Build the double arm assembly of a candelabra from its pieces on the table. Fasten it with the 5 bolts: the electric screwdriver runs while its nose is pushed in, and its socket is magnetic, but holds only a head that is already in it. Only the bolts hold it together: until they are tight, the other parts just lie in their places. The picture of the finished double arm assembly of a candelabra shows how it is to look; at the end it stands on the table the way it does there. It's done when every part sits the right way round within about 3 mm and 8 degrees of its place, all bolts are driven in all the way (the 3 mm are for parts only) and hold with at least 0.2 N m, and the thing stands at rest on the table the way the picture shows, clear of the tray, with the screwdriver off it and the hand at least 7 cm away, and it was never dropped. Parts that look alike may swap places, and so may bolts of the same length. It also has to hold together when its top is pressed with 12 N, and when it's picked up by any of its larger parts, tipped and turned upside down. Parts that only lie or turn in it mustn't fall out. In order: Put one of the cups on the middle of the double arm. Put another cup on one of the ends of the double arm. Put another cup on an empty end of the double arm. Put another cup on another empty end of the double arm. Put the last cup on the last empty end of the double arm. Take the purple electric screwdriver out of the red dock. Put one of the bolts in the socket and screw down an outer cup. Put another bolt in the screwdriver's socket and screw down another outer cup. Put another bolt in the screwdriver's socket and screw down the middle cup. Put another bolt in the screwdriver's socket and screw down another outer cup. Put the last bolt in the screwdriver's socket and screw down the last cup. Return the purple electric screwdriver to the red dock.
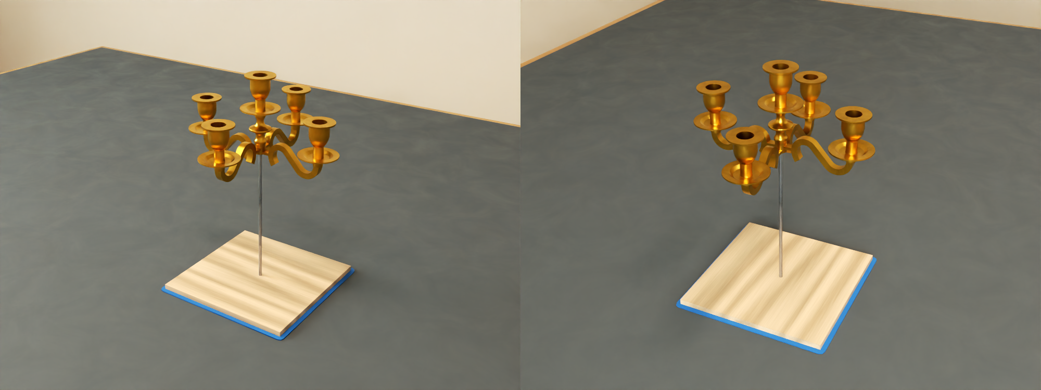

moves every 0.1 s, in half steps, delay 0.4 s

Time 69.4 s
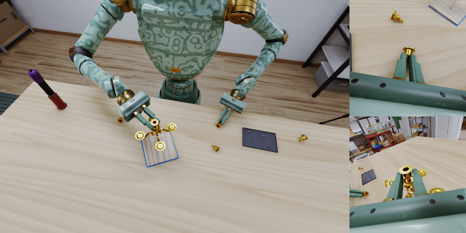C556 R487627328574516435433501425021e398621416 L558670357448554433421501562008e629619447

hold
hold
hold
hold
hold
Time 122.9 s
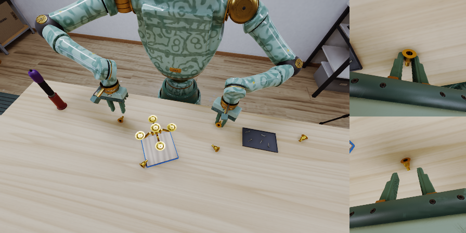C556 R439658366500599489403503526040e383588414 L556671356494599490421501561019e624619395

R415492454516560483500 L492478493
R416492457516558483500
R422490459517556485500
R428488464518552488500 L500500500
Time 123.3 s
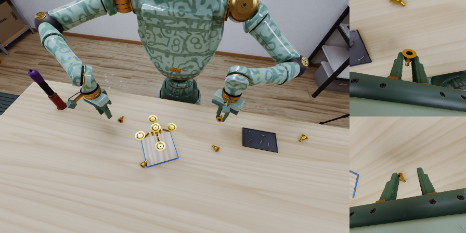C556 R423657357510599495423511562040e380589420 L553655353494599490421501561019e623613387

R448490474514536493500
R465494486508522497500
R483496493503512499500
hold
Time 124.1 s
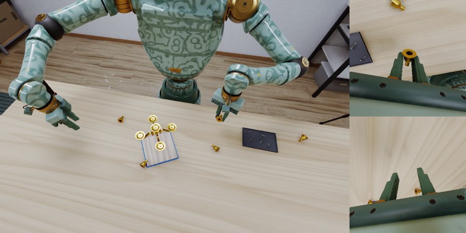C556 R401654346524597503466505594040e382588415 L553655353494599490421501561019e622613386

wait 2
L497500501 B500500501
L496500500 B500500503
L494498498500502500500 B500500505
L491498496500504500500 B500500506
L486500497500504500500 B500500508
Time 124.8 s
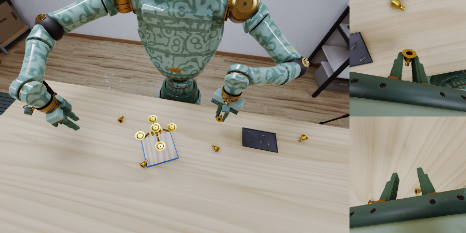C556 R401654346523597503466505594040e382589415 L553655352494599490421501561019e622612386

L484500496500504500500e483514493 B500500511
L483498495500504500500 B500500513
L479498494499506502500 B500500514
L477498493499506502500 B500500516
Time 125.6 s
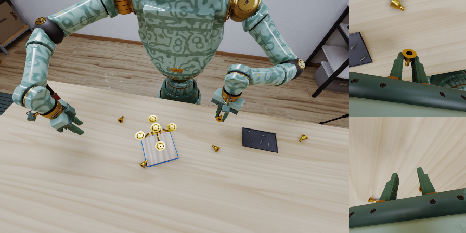C556 R407654340523597504461505592040e385588409 L553655352493599490421501561019e621616388

L468498489498508499500 B500500523
L468500489498510499500 B500500523
L465500490499510502500 B500500523
L463498489499510502500 B500500524
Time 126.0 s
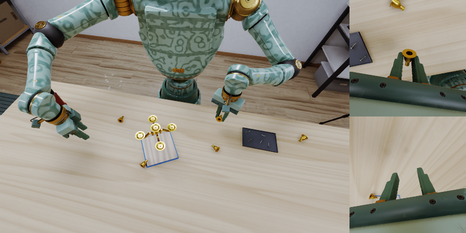C556 R415654333523597506455505589040e389588400 L553655352494599491421501561019e619618390

L466498488500508500500 B500500525
L466498488500508500500 B500500525
L463498489500510500500e464510481 B500500524
L463498489500510500500 B500500524
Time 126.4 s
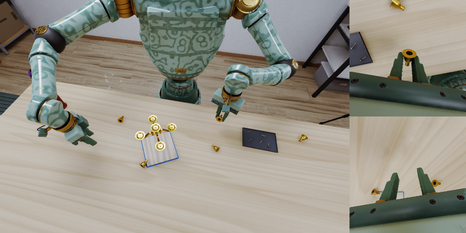C556 R425654327522597507449505586040e393588391 L553655353493599490421501561019e618620392

L465498490500510500500 B500500524
L468500489499508502500 B500500523
L468500489499508502500 B500500522
L469498492500508500500 B500500521
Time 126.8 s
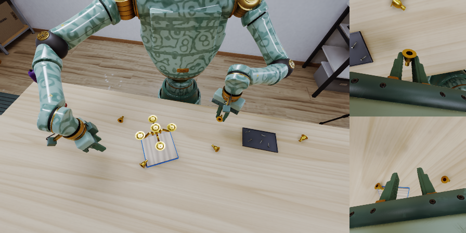C556 R433654321522597509444505582040e397588385 L553655353494599490421501561019e616620394

L469498492498508499500 B500500521
L473498491498508499500 B500500519
L475498492500508500500 B500500518
L477498493500506500500 B500500516
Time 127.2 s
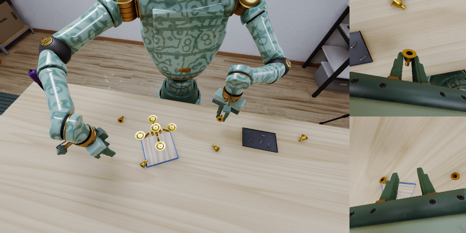C556 R444654316521597510437505578040e404588375 L553655353494599491420500560019e614622398

L481500494500504500500 B500500514
L481498494499504502500 B500500513
L485498494499504502500 B500500511
L489498495498504499500 B500500509
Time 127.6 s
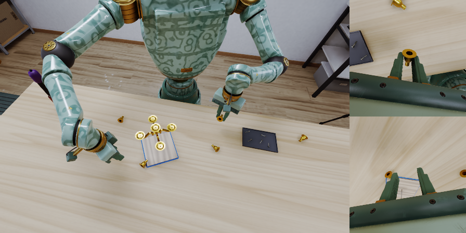C556 R451654313520597511434505575040e408588371 L554655353494599491420501561019e613622399

L490498498 B500500507
L492498499500502500500 B500500505
B500500503
L498500499
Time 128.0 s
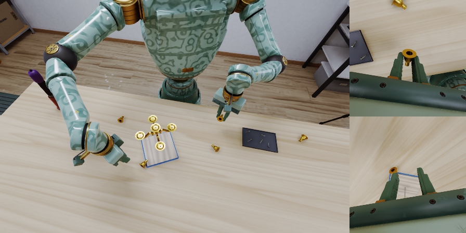C556 R457654310520597512431505572040e412588366 L554655353494599490420501560019e612622402

hold
hold
hold
hold
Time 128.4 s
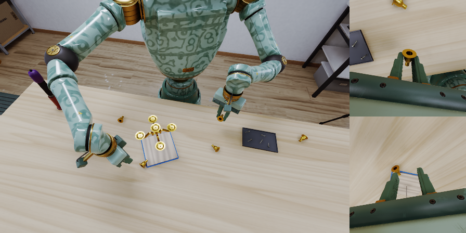C556 R459654310520597512430505571040e413588365 L554655353494599490420501560019e612622402

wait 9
R507502499
R517506494
R535510493
R548512489500502500500
R545510490
R531508493
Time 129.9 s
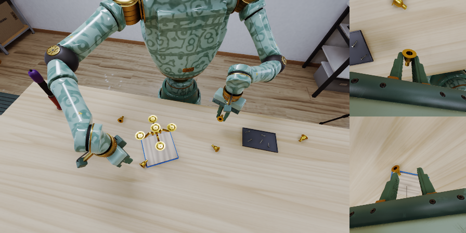C556 R459655309520597512430505571040e414589364 L554655353494599490420501560019e612622402

R516504498500500500500
hold
hold
hold
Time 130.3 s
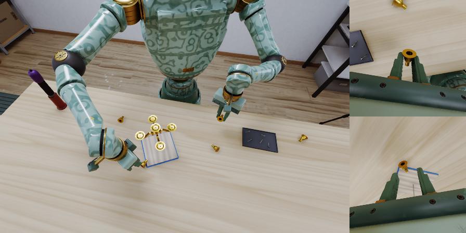C556 R468657307520597513431505572040e421591361 L554655353494599490420501560019e612622402

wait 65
R502500501499500502497
R504506502499498502496
R507516505499492502497
R510530508499482502500
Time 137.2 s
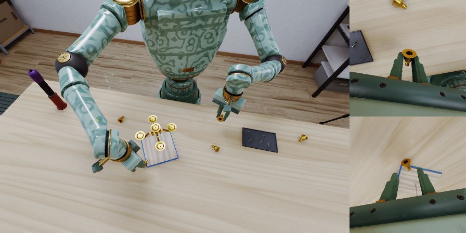C556 R470658307520597513431505572040e421591360 L554655353494599490420501560019e612622402

R511538509497478503497
R511542509497484503500
R511542509497492501497
R507532509
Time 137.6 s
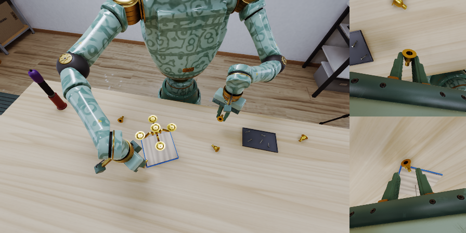C556 R471660308518597513428504569034e422592360 L554655353494599490420501560019e612622402

R504518506
R501510503500500500500
R500504500
hold
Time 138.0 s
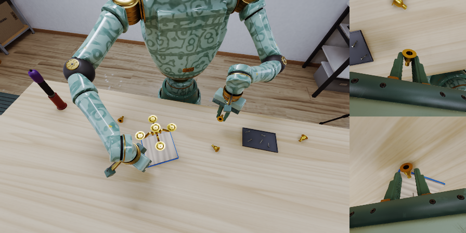C556 R473670310515598513421504561028e426596360 L554655353494599490420501560019e612622402

R502498501500500500497
R502498501500500500496
R499500502500500500508
R499500502
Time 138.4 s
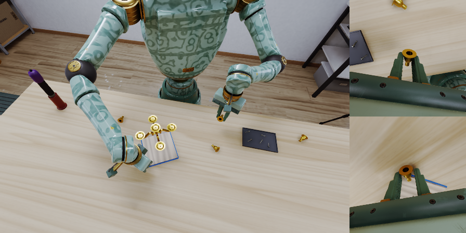C556 R473672310515598513421504561028e426597360 L554655353494599490420501560019e612622402

hold
R500498500500500500497
hold
hold
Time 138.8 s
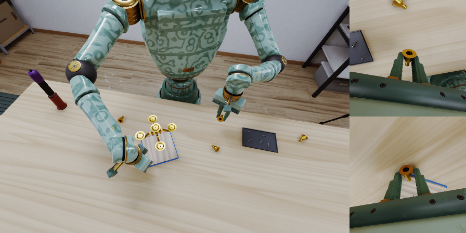C556 R473672310515598514421504561026e426597360 L554655353494599490420501560019e612622402

R499498502500500500508
R501498503500500500497
hold
R500500500
R500500500500500500497
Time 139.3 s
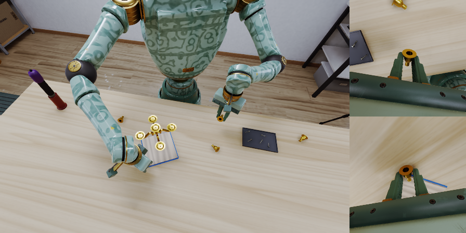C556 R473672310515598514421504561023e426597360 L554655353494599490420501560019e612622402

hold
hold
hold
hold
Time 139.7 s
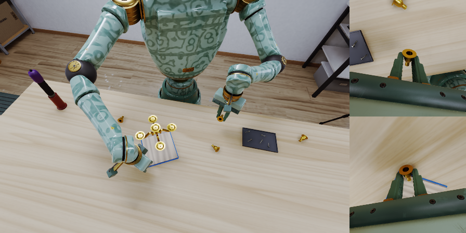C556 R473672310515598514421504561020e426597360 L554655353494599490420501560019e612622402

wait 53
R500498500
R498492499
R494484498
R484468498
R471452497
R458446496
R449448499
R445456501
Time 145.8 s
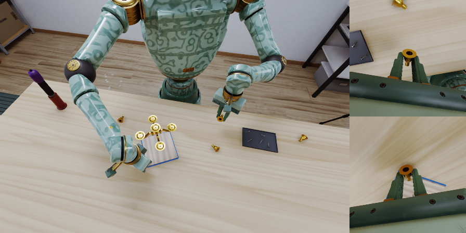C556 R473669309515598514421504561020e426596360 L554655353494599490420501560019e612622402

R448460507
R458468507
R470480505
R483490504
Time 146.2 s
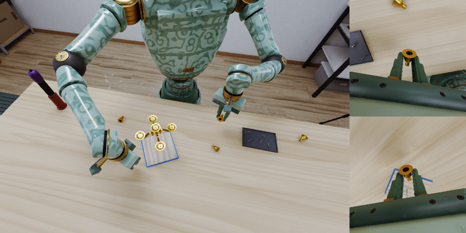C556 R462658309515598513421504561020e417589362 L554655353494599490420501560019e612622402

hold
hold
hold
hold
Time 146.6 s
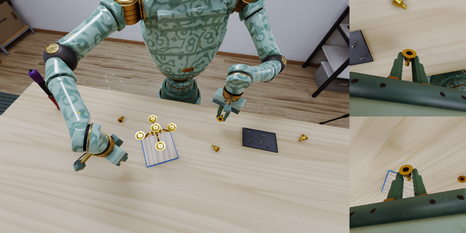C556 R455653310515598514421504561020e413587364 L554655353494599490420501560019e612622402

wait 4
L503498503 B500500498
L507498505500498500500 B500500496
L509500504 B500500494
L511500505500496500500 B500500492
L515500506500496500500 B500501490
L516498509500494500500 B500501488
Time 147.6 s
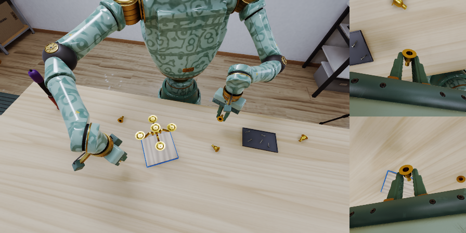C556 R455653310515598514421504561020e413586365 L554655353494599490420501560019e612622402

L520498510500494500500 B501500486
L521498511500494500500 B501500485
L522500509500494500500 B500501483
L525500512500492500500 B500501482
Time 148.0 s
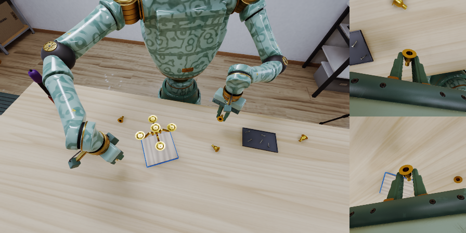C556 R451653311516598513422504563020e411586367 L554655353494599490420501560019e613622401

L529500514500492500500 B500501480
L529500514500492500500 B500501479
L529498514500492500500 B501501478
L531498515500492500500 B501501478
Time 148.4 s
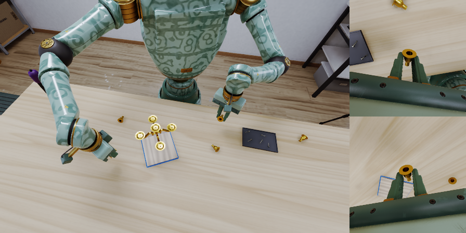C556 R445653314516598513425504566020e407586372 L554655353494599490420501560019e614621399

L533500514501490498500 B500501477
L533500515501490498500e525500523 B500500476
L533498515500490500500 B501500476
L533498515500490500500 B501501476
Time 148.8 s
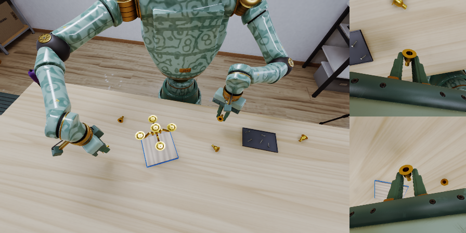C556 R436653319517598512430504571020e402586378 L554655353493599490420501560019e617620396

L535500514500490500500 B500501475
L534500516500492500500 B500501475
L532498517500492500500 B501501476
L533500515502490501500 B501501477
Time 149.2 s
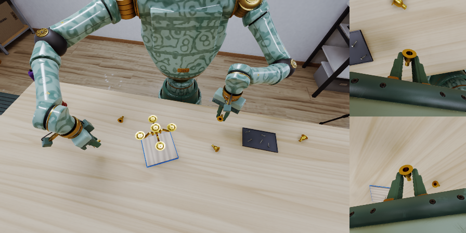C556 R427653324518598510435504576020e397586386 L554655353494599490420501560019e618620394

L531500513502490501500 B500501478
R499498502 L531500515501492498500 B500501478
L529498514501492498500 B500501479
L528500511500492500500 B501501480
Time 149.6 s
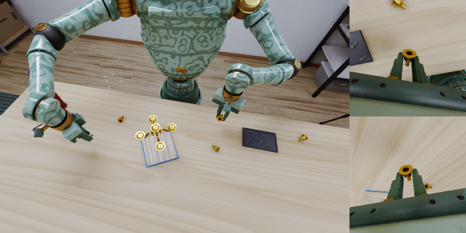C556 R416653331519598509441504581020e391586397 L554654353494599490420501560019e621617390

L526500511500494500500 B501500481
L524500510500494500500 B500500483
L521498511500494500500 B500501484
L520498510500494500500 B500501486
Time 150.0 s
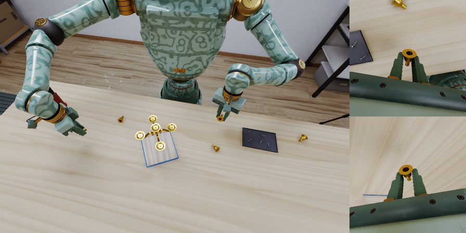C556 R410653337519598508446504584020e389586403 L554655353494599490420501560019e622616388

L519500508500494500500 B500500488
L515500506 B500500489
L510498506500498500500 B500501491
L509498504500498500500 B500501493
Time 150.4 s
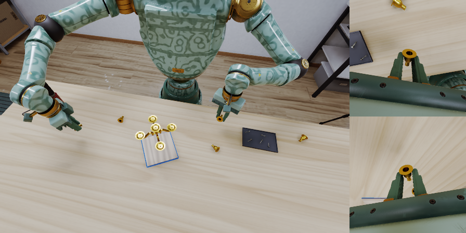C556 R403653343520598507451504587020e386586411 L554655353494599490420501560019e623613385

L507500503500498500500 B501500496
hold
hold
hold
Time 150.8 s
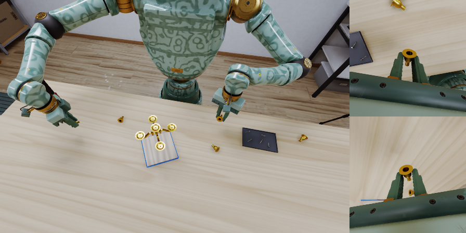C556 R400653347520598506453504588020e385586414 L553655353494599490420501561019e624612384

hold
hold
hold
hold
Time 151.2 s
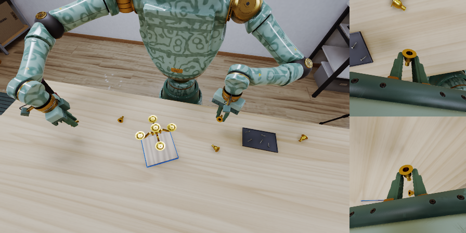C556 R399653347520598506454504589020e384586415 L553655352494599490420501560019e624612384

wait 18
L500492500
L498476499
L481460494497504507500
L451446489492508520500
L424440480486514535500
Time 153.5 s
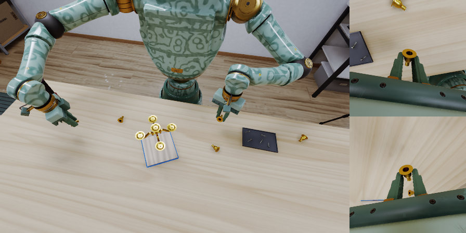C556 R399653347520598506454504589020e384586414 L554655353494599490420501560019e624612384

L405442474479518546500
L394446470474516554500e465560516
L390446468468510558500
L394446463461504558500
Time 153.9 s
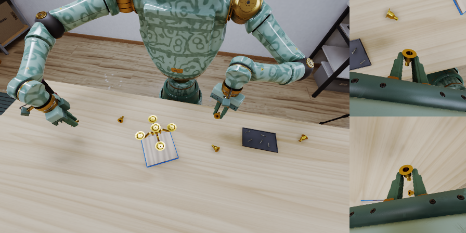C556 R399653347520598506454504589020e384586414 L547645351483598486423496564019e623610381

L396448458456496555500
L402450455450488549500e414596558
L404452454444480542500
L405454457443478533500
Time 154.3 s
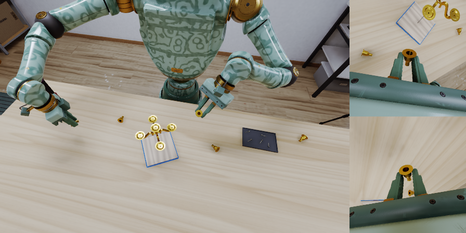C556 R399653347520598506454504589020e384586415 L524634344447580471434483573018e615620382

L406458461447478524500
L419470467456482517500e401538535
L437486474469488511500
L460498482483494506500
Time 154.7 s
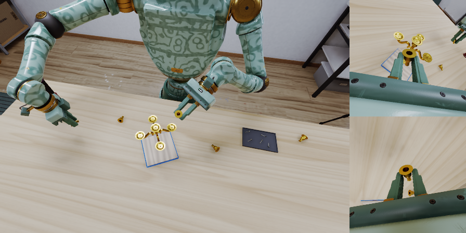C556 R399653347520598506454504589020e384586414 L504623334430543443433488573018e598639392

L479504487
L492504493
hold
hold
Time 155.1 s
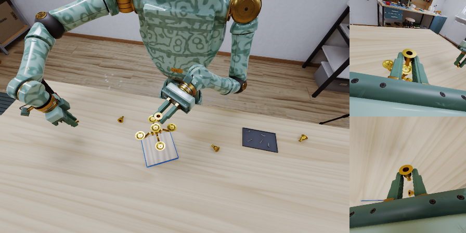C556 R399653347520598506454504589020e384586414 L488618327434519427426500567018e578647398

hold
hold
hold
hold
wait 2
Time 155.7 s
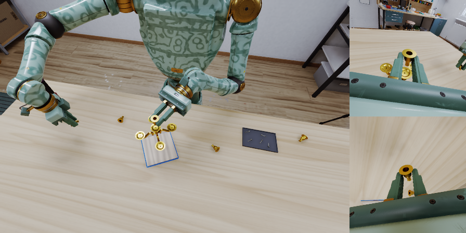C556 R399653347520598506454504589020e384586415 L486619326435517426425501567018e575647398

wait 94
L499502502
L499504502
L499508502498500499500
L499510502497500497500
L499510502
L502510501498500495500
L502510501498500495500
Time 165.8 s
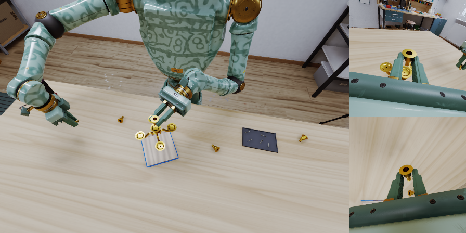C556 R399653347520598506454504589020e384586414 L486620326435517426425501567018e575647398

L500510500498500495500
L499510502498500495500
L499510502
L499510502499500497500
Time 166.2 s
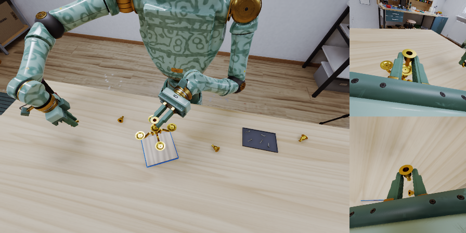C556 R399653347520598506454504589020e384586414 L486622326435518426426505567018e576647399

L500508500
L500504500
L502502501
L501502503
